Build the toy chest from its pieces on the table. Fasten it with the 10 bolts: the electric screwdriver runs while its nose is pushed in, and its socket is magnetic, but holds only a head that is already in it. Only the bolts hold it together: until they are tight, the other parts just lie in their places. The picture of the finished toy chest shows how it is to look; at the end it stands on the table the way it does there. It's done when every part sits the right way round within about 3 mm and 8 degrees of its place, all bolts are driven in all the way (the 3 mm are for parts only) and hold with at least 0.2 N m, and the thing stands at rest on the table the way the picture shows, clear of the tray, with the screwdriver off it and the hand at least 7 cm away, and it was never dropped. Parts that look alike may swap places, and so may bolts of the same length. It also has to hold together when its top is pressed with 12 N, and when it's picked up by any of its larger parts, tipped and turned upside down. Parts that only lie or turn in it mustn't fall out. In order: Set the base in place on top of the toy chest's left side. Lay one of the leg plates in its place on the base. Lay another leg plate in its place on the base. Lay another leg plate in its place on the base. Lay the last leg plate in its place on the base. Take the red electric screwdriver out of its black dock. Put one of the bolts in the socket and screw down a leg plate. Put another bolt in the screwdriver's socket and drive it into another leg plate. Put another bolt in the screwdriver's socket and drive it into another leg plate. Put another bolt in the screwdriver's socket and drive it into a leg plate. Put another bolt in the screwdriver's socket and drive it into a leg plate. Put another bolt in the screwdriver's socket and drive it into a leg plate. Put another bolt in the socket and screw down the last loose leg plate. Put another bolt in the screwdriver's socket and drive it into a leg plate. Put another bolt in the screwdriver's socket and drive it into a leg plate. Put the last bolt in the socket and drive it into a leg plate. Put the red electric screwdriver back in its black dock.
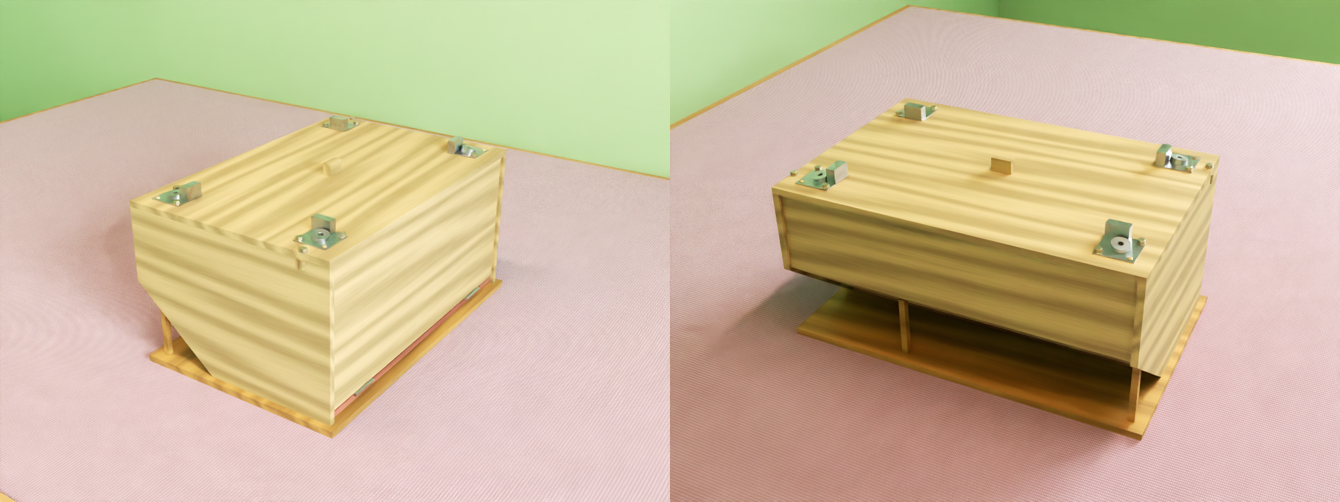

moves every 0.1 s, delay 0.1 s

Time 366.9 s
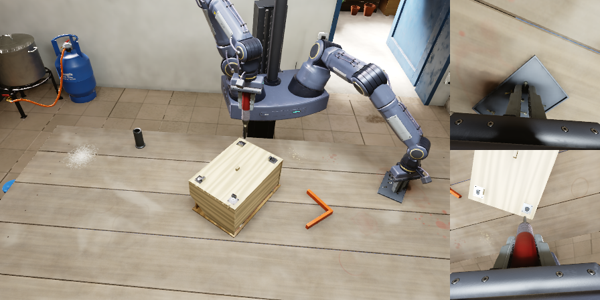C542 R523678509501600500403501525032e484582566 L680755474500600499402500482011e630645508

R500500501 L500502501
R500500500
hold
R501498501
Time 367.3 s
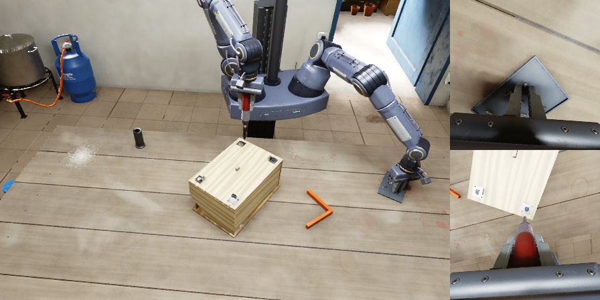C542 R523679509501600501403501525032e485582566 L680755474500600499402500482011e630646508

R501498503
hold
R499499503
R498499502
